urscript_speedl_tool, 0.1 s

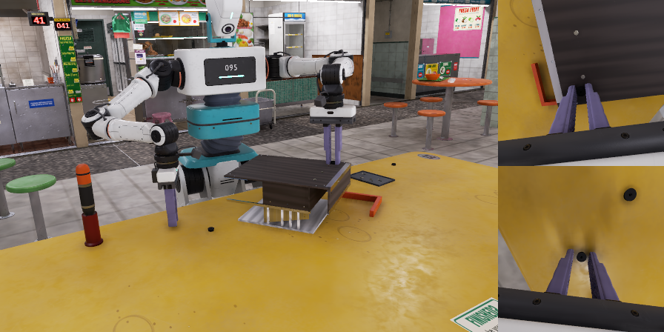R -242 484 1086, 0 100 0, 9 0 -100, 27. L 249 349 1193, 4 100 0, -89 3 44, 17. Base. Camera 500, -1 29 96, 100 4 0

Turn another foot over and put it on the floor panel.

speedl(in_tool([0.000, 0.000, 0.000, 0.00, 0.00, 0.00]), a=5) # right
rq_move(231) # right
speedl(in_tool([0.000, 0.000, 0.000, 0.00, 0.00, 0.00]), a=5) # left
rq_move(231) # left
set_base([0.000, 0.000, 0.00])
